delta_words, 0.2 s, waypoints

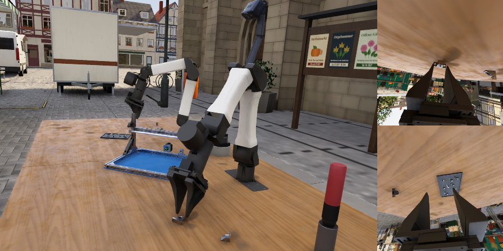R -267 292 1531, -34 94 -2, 6 0 -100, 56. L 5 386 684, -35 74 -57, 85 0 -52, 28. Camera 408, 1 21 98, 100 -5 0

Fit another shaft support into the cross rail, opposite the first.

R right 0 tipaway 0 L left 2 down 4 near 4 tipaway 0 open 1
